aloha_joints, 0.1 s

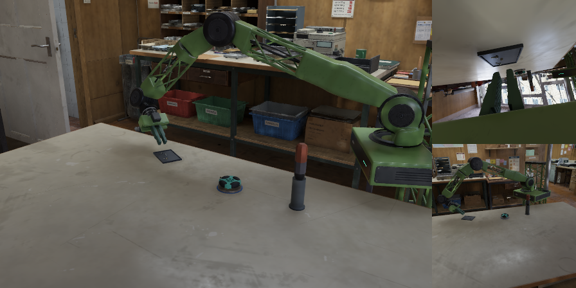R joints 11 65 72 32 91 24, 915 -42 43, -50 65 -57, -77 -63 -5, 12. Torso joints 607. Base. Camera 509 1395 599, 13 -93 -35, -99 -14 0
[0.198, 1.127, 1.250, 0.560, 1.589, 0.419, 0.12, 0.607, 0.000, 0.000, 0.000]

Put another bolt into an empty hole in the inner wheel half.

[0.204, 1.138, 1.251, 0.580, 1.566, 0.475, 0.12, 0.607, 0.000, 0.000, 0.000]
